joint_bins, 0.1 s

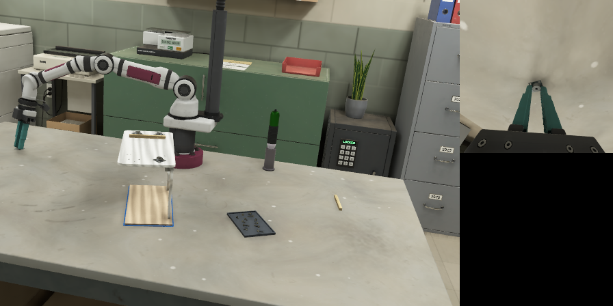R joints 80 73 42 -4 66 -76, 157 -582 28, 22 -12 -97, 48 88 0, 17. Camera 1778 473 669, -94 -15 -32, -19 98 9

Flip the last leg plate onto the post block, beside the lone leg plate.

123 124 129 126 130 135 31
